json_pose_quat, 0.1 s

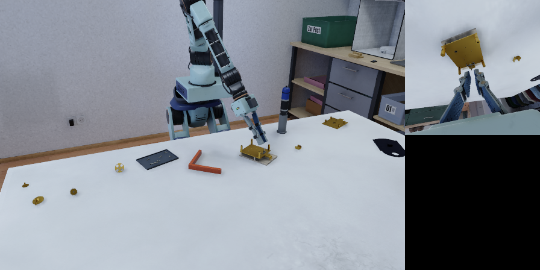R 565 54 85, 53 25 -81, -43 90 0, 13. Base. Camera 1584 -582 663, -85 32 -43, 35 94 -1
{"arm": {"position": [0.565, 0.054, 0.085], "rotation": [0.301, -0.208, 0.928, 0.069], "gripper": 0.013}, "base": [0.000, 0.000, 0.000]}

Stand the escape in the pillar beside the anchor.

{"arm": {"position": [0.567, 0.058, 0.087], "rotation": [0.303, -0.221, 0.924, 0.071]}}
